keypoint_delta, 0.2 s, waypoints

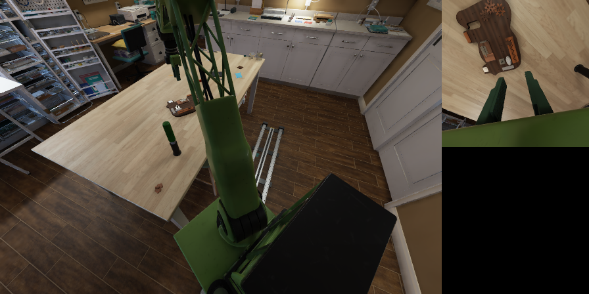R -265 447 897, -2 100 -2, 51 0 -86, 37. Base. Camera 710, 0 78 63, 100 0 0

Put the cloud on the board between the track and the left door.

R500499500500501498500500498 B489523495
